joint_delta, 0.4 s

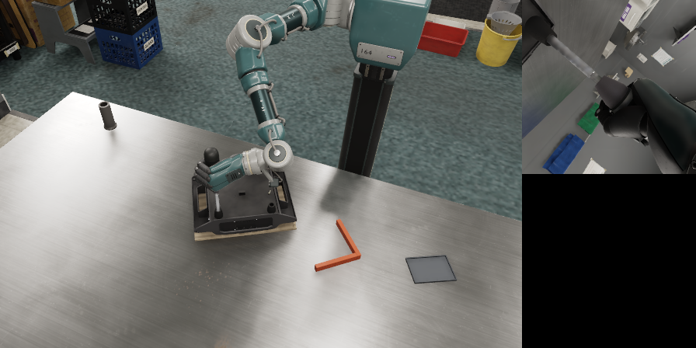R joints 96 23 -128 73 37 -96 30, 658 -318 224, -17 -98 -13, 97 -14 -21, 0, tips 37 64 103, 19 34 73, 5 33 72, -9 28 69, -21 28 68. Torso joints 694. Base. Camera 1330 145 1010, -65 -27 -71, -39 92 1

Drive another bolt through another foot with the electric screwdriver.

R493496499493497501504500t498502499i502508482m499509483r499512482l499513480 B500500500
